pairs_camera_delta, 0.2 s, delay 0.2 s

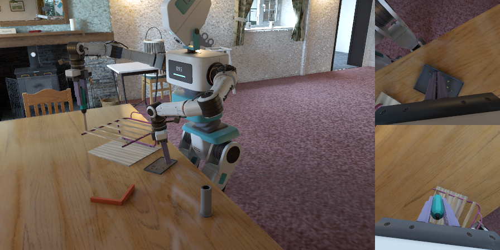R -515 -114 1611, 2 94 35, 40 -32 86, 28. L -91 169 1542, 19 92 35, 8 34 -94, 2. Base. Camera 1477, -2 -94 -35

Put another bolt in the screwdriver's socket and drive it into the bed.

R: position x=+0 y=+8 z=+3 rotation rx=+0.1 ry=+0.1 rz=-0.1 grip=-28 | L: position x=-15 y=-40 z=-3 rotation rx=+10.5 ry=+4.3 rz=+12.0 grip=-1 | base forward=+0 left=+0 turn_left=+0.0
